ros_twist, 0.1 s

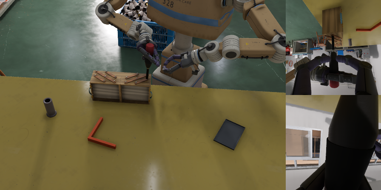R 476 77 1047, 76 65 -3, -65 75 -10, 0, tips 0 24 142, 0 31 157. L 394 97 981, 30 -81 -50, 94 35 0, 12, tips 0 14 130, 0 -14 131. Base. Camera 1282 576 1781, -60 -39 -70, -56 83 1

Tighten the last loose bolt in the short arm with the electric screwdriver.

right_twist: {linear: {x: 0.008, y: -0.008, z: 0.029}, angular: {x: 0.21, y: 0.16, z: 0.00}}
right_gripper: {position: 0.000}
right_thumb: {thumb_x: 0.000, thumb_y: 0.000, thumb_z: 0.000}
right_index: {index_x: 0.000, index_y: 0.000, index_z: 0.000}
left_twist: {linear: {x: 0.000, y: 0.000, z: 0.000}, angular: {x: 0.00, y: 0.00, z: 0.00}}
left_gripper: {position: 0.012}
left_thumb: {thumb_x: 0.000, thumb_y: 0.000, thumb_z: 0.000}
left_index: {index_x: 0.000, index_y: 0.000, index_z: 0.000}
cmd_vel: {linear: {x: 0.000, y: 0.000}, angular: {z: 0.00}}
